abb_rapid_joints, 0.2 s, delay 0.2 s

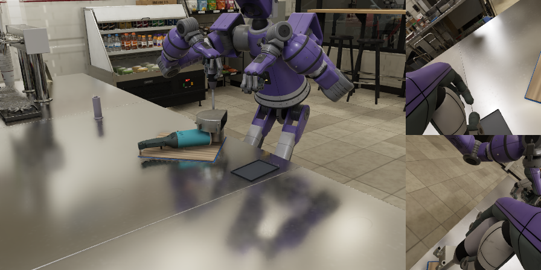R joints 88 37 -36 125 96 -93 -10, 375 -49 272, -3 4 -100, 2 100 4, 29, tips 15 22 124, 24 66 125, 7 67 126, -10 43 55. L joints 77 47 -21 120 56 -102 30, 510 230 258, 0 -1 -100, -98 18 0, 7, tips 17 -31 107, 18 -63 108, 6 -43 74, -10 -40 66. Torso joints 389. Base. Camera 1578 892 572, -72 -60 -34, -63 77 -2
T_ROB_R: MoveAbsJ [88.2,36.8,-36.2,124.9,96.5,-92.5,-9.5], vmax, fine, tool0;
T_ROB_R: g_MoveTo 29.3;
T_ROB_R: Set_thumb [15.0,22.0,124.3];
T_ROB_R: Set_index [24.1,65.9,125.2];
T_ROB_R: Set_middle [7.0,66.7,125.9];
T_ROB_R: Set_ring [-10.0,43.1,55.5];
T_ROB_L: MoveAbsJ [76.8,47.5,-20.6,120.3,55.6,-101.8,30.1], vmax, fine, tool0;
T_ROB_L: g_MoveTo 6.7;
T_ROB_L: Set_thumb [17.4,-31.2,106.6];
T_ROB_L: Set_index [17.7,-62.5,108.0];
T_ROB_L: Set_middle [6.4,-43.4,73.8];
T_ROB_L: Set_ring [-9.7,-40.0,66.2];
Set_torso [388.8];
Set_base [0.0,0.0,0.0];

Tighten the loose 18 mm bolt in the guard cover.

T_ROB_R: MoveAbsJ [88.1,36.9,-36.2,125.6,96.5,-92.4,-9.0], vmax, fine, tool0;
T_ROB_R: g_MoveTo 14.3;
T_ROB_R: Set_thumb [17.1,52.9,114.4];
T_ROB_R: Set_index [22.2,52.0,120.2];
T_ROB_R: Set_middle [6.0,50.9,119.0];
T_ROB_R: Set_ring [-10.0,42.9,55.6];
T_ROB_L: g_MoveTo 7.1;
T_ROB_L: Set_thumb [17.3,-30.4,106.7];
T_ROB_L: Set_index [18.1,-62.0,108.1];
T_ROB_L: Set_middle [6.4,-43.7,73.5];
T_ROB_L: Set_ring [-9.7,-39.9,66.2];
